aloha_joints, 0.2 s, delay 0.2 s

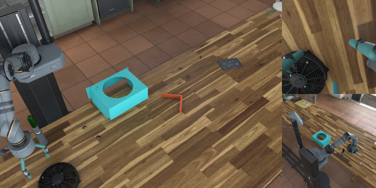R joints 23 1 52 90 -12 44 -150, 589 -231 67, 0 -1 -100, -90 -44 0, 128. Torso joints 757. Base. Camera 1436 -143 1205, -57 39 -72, 59 80 -4
[0.403, 0.010, 0.908, 1.566, -0.209, 0.776, -2.624, 1.00, 0.757, 0.000, 0.000, 0.000]

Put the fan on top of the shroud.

[0.401, 0.012, 1.022, 1.535, -0.184, 0.678, -2.594, 1.00, 0.757, 0.000, 0.000, 0.000]
